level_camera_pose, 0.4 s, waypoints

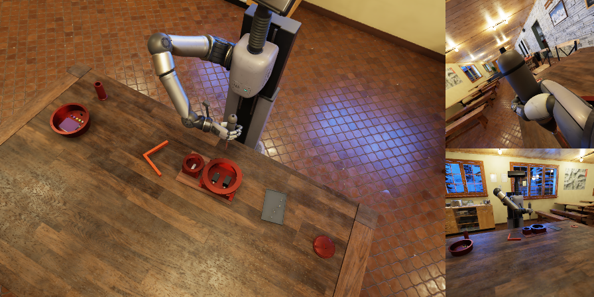R 160 930 671, 89 16 42, 43 -1 -90, 0, tips 14 39 102, 18 46 104, 4 45 103, -11 45 103. Base. Camera 1168, 9 85 52, 100 -10 0
R540733418589516542543499410000t500500500i500500500m500500500r500500500 B500500500

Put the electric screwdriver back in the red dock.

R528731441570516570571499429000t503506498i499492497r500499499
